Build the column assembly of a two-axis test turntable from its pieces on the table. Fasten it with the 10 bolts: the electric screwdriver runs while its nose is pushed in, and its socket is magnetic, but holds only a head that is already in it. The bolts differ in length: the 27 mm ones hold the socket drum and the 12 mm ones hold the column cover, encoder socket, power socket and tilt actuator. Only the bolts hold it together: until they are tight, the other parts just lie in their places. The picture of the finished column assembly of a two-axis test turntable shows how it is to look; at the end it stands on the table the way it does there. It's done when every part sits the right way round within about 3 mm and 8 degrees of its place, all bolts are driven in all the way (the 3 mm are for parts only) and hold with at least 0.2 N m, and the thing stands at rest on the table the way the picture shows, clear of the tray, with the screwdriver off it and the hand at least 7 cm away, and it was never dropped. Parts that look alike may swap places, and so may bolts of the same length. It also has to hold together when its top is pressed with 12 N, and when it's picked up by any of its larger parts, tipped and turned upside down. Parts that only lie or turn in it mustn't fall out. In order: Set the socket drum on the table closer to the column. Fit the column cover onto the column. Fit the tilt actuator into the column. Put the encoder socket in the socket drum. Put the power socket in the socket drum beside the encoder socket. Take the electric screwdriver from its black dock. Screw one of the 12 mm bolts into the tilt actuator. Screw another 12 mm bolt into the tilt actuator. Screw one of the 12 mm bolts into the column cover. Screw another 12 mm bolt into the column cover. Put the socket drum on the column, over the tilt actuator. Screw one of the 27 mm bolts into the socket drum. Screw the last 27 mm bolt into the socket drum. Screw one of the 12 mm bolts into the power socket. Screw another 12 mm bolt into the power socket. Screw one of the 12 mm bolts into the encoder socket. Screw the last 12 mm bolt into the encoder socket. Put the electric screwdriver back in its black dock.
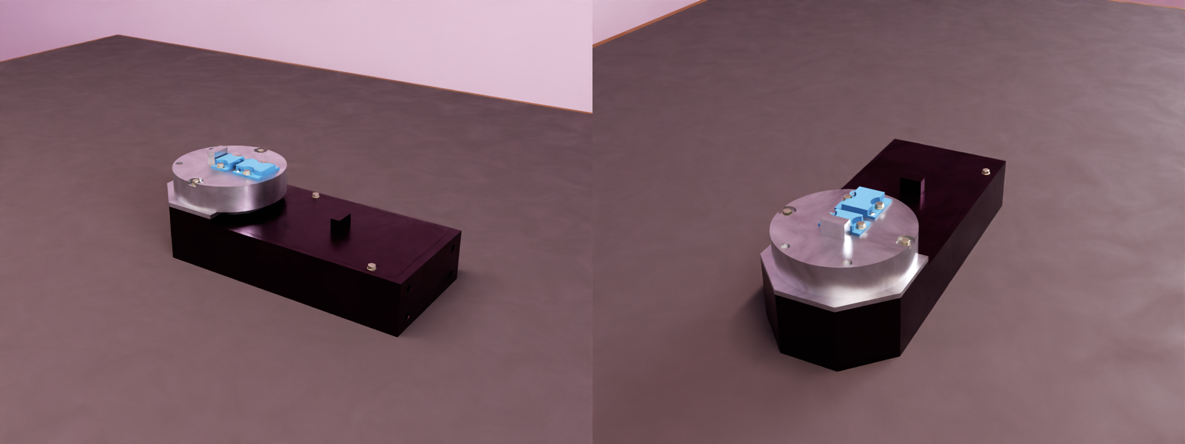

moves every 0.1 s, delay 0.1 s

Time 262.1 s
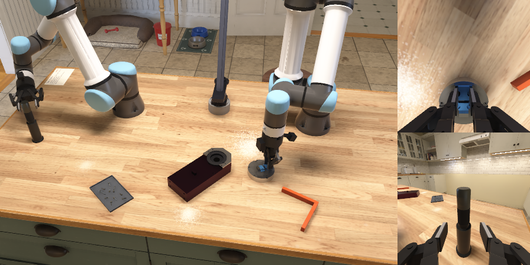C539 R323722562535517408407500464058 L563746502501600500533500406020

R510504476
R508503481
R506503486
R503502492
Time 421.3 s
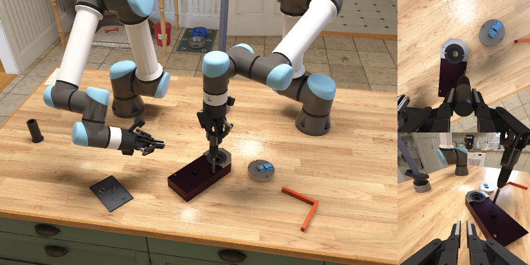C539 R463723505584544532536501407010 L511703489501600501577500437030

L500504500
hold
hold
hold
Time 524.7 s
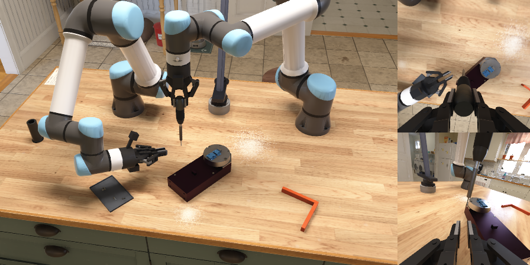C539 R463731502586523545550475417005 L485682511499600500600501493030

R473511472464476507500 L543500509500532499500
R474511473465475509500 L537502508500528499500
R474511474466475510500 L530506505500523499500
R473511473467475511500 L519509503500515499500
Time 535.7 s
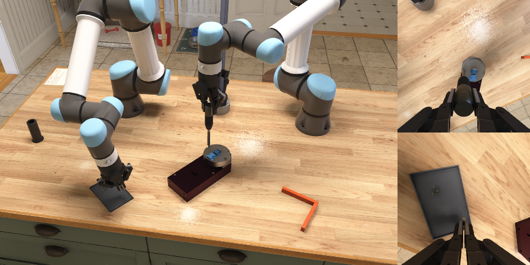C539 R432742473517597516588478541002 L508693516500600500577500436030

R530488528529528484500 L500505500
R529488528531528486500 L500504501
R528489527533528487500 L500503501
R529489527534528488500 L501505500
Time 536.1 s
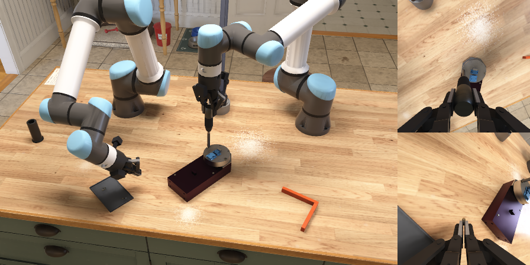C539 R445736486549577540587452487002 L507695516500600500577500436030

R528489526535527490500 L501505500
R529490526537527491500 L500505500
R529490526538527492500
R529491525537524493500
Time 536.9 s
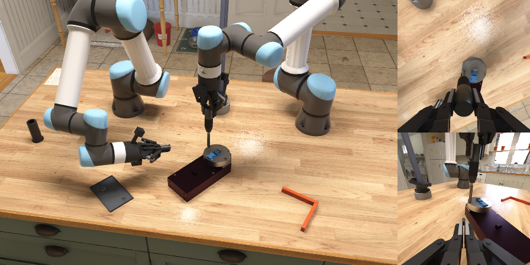C539 R469728507591520537538497407002 L507696516500600501577500436030

R506500502501501500500 L501504501
hold
hold
hold
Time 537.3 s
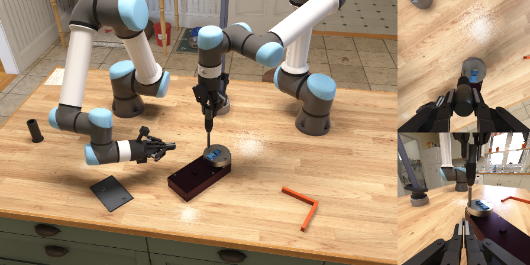C539 R473728509592518535536500407002 L508696516500600500577500436030

L500504500
hold
hold
hold
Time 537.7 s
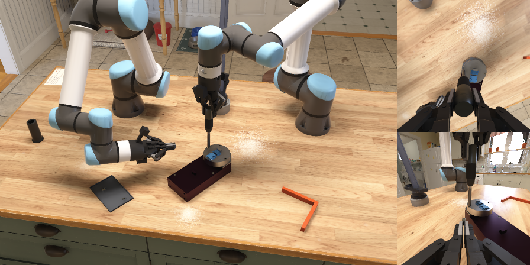C539 R473728509592518535535500407002 L507696516500600500577500436030

hold
L500503499
hold
L500504499
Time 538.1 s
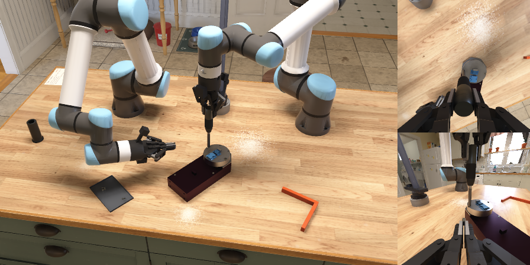C539 R473728509592518535535500407002 L507696516500600500577500436030

hold
hold
hold
L500504500
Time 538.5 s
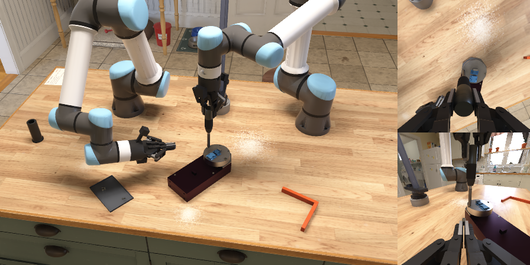C539 R473728509592518535535500407002 L507696516500600501577500436030

hold
L500504500
L501504500
hold
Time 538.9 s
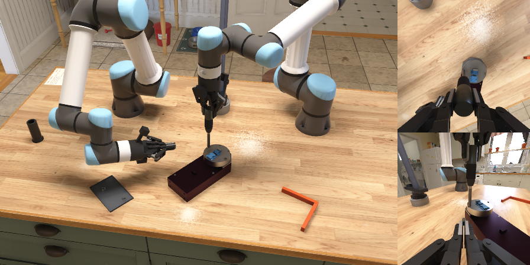C539 R473728509592518535535500407002 L507696516500600501577500436030

L501504500
hold
L500504500
hold
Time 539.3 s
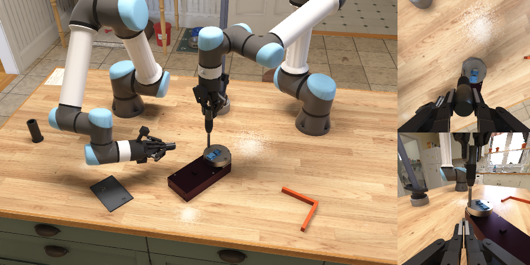C539 R473728509592518535535500407002 L508696516500600501577500436030

L500505500
hold
hold
hold
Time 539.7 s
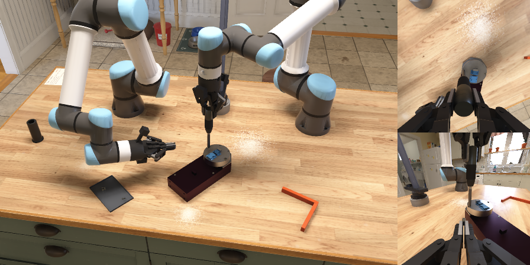C539 R473728509592518535535500407002 L508697516500600501577500436030

hold
L500504500
hold
hold
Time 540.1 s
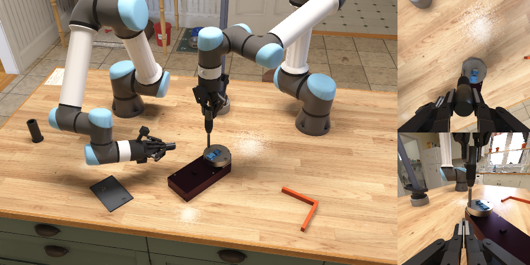C539 R473728509592518535535500407002 L508697516500600501577500436030

hold
hold
hold
hold
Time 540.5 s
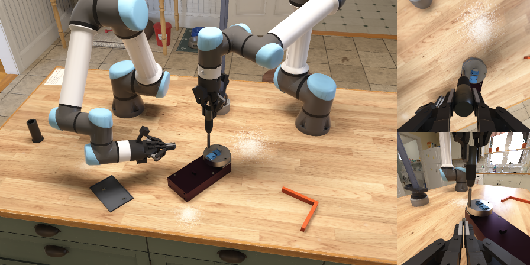C539 R473728509592518535535500407002 L507697516500600501577500436030

hold
hold
hold
hold
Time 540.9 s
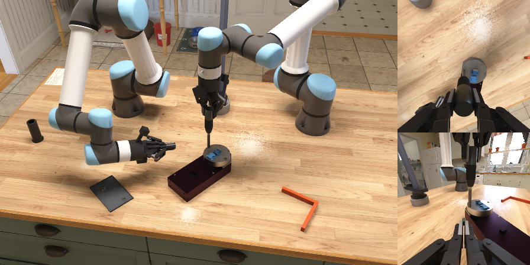C539 R473728509592518535535500407002 L507697516500600501577500436030

hold
hold
hold
hold
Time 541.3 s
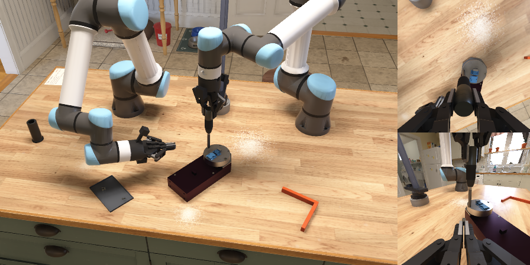C539 R473728509592518535535500407002 L507697516500600501577500436030

hold
hold
hold
hold
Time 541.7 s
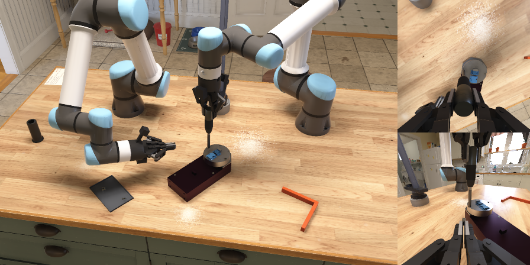C539 R473728509592518535535500407002 L507697516500600501577500436030

hold
hold
hold
hold
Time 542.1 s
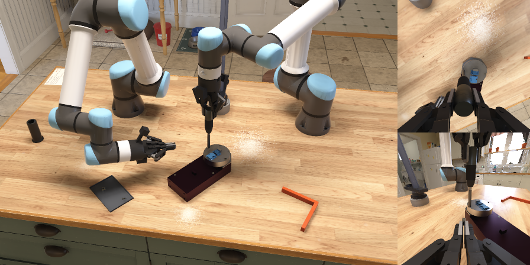C539 R473728509592518535535500407002 L507697516500600500577500436030

L500503500499501500500
hold
hold
hold
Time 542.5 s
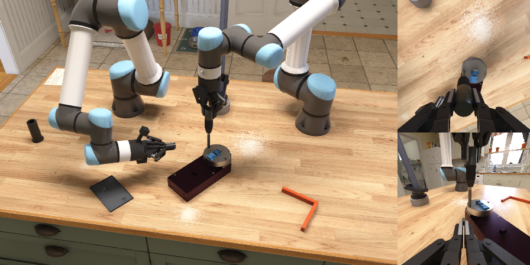C539 R473728509592518535535500407002 L507697516500600500577500436030

hold
L500502499
L501498499
L501493499
L499488499499501500500
L495482499499504500500
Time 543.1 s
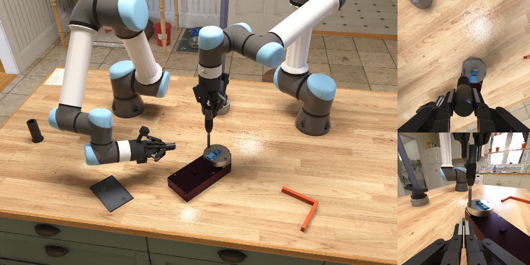C539 R473728509592518535535500407002 L508695516500600500577500436030

L487483499500510500500
L478485497500518500500
L468486496500525500500
L461484495500530500500
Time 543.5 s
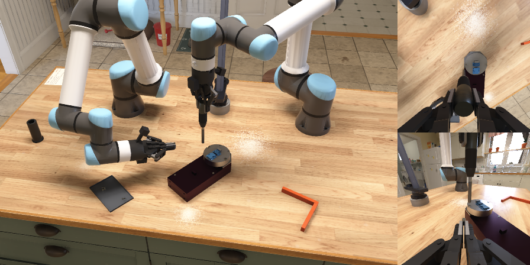C539 R473728509592518535536500407002 L500688515500600499562499422030

L459483495500532500500
L460483496501531500500
L464487497501528500500
L472493498500523501500
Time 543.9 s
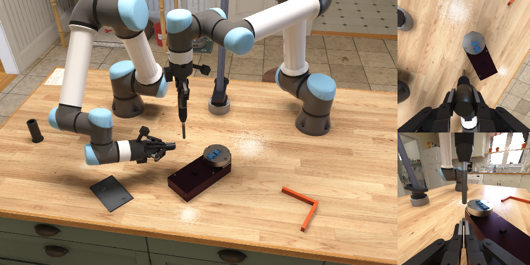C539 R473728509592518535536500407002 L483681513501600500519500402030

L483500498500514501500
L493505499500506501500
L498504500
L500501500
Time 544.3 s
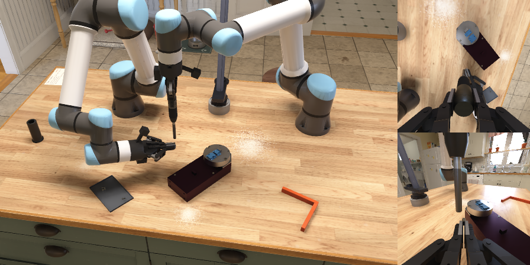C539 R473728509592518535535500407002 L476681512500600500500500400030

hold
hold
L500499500
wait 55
L500500499
L500502496
L501505493
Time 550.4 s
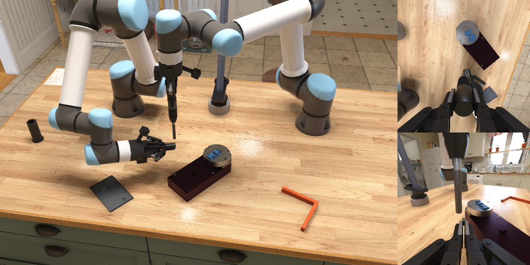C539 R473728509592518535535500407002 L476681512499600500501500400030

L500505494
L499504496
L500503498
L501502499
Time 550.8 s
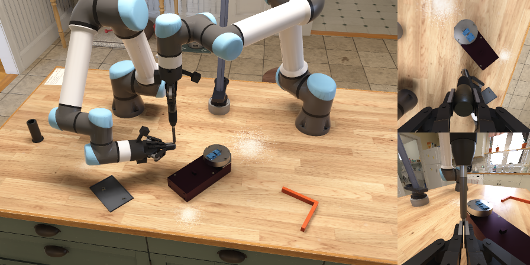C539 R473728509592518535535500407002 L476684510500600500501500400030

L501500500
hold
hold
L500500501
hold
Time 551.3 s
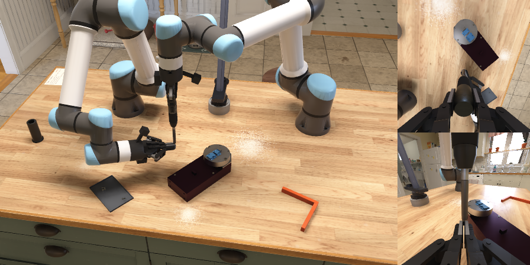C539 R473728509592518535535500407002 L476684510499600500501500400030

L499500501500499500500
L499500500500492500500
L499500499500485500500
L500500499500481501500
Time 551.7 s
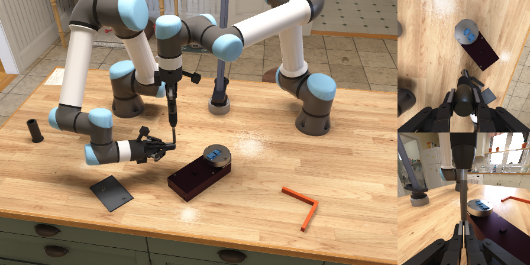C539 R473728509592518535535500407002 L476684510500600500506500400030

L501500499500481501500
L501500500499481500500
L500500500499481500500
L500500501499481500500
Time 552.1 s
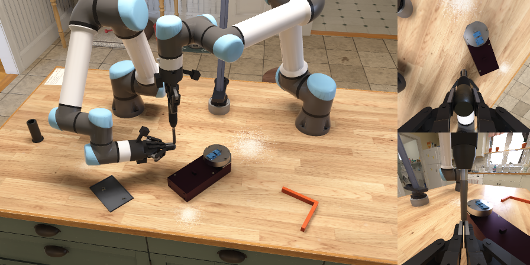C539 R473728509592518535535500406002 L476684510499600500534500406030

L499500501500481500500
L499500500500481500500
L499500500500481500500
L499500500499482500500
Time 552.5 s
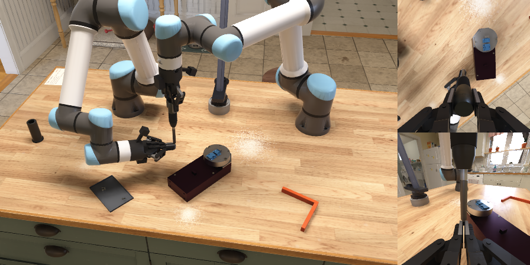C539 R473728509592518535536500407002 L476684510500600500560500420030

L499500500499481500500
L500500499500481501500
L501500499500482501500
L501500500499482500500
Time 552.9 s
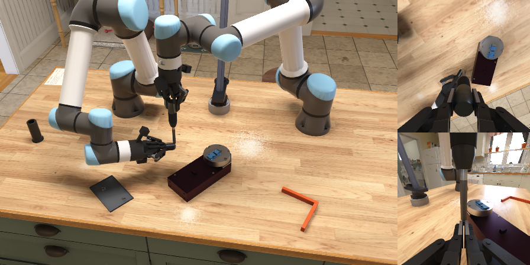C539 R473728509592518535535500406002 L476685510500600500581500441030

L501500501499481500500
L501499500499481500500
L500499500500482500500
L499500500500481499500
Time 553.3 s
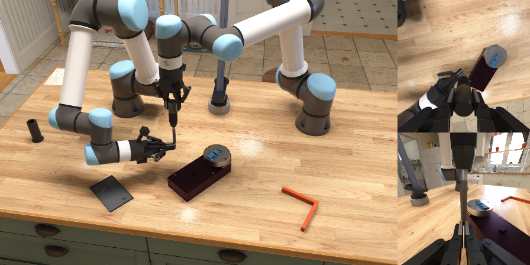C539 R473728509592518535535500406002 L476685510499600500594500467030

L499500500500481499500
L500500500500482500500
L500500499499481500500
L500500499499481500500
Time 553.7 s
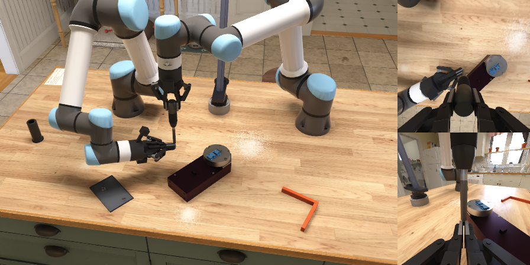C539 R473728509592518535536500407002 L476685510500600500600500495030

L500500499500483500500
L500500500499492500500
L500501500499502500500
hold
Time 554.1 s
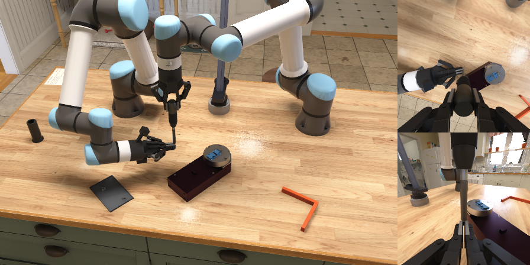C539 R473728509592518535535500406002 L476685510500600500598500518030

hold
hold
hold
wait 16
L501500500499506500500
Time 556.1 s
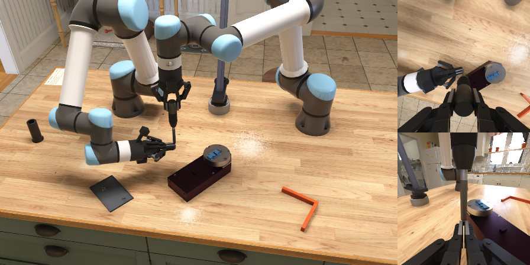C539 R473728509592519535535500406002 L476685510500600500599500515030

L501499499499514500500
L500499499499518499500
L500499499499519499500
L500500500499519500500
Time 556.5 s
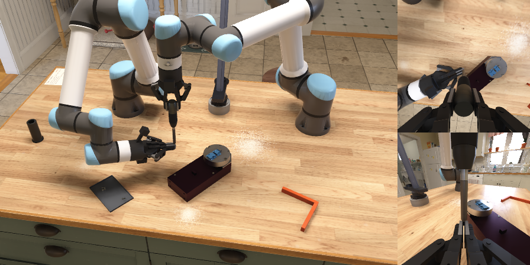C539 R473728509592518535535500406002 L476684510500600500600500493030

L500500500499519500500
L500499499499519500500
L500498499499519500500
L500498499499519500500
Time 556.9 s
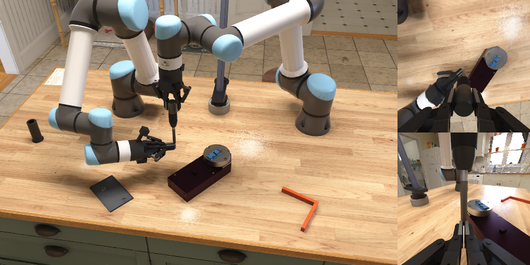C539 R473728509592518535535501406002 L476685510499600500593501464030

L500499500499518500500
L500499500499519500500
L500499499499519500500
L500499499499519500500
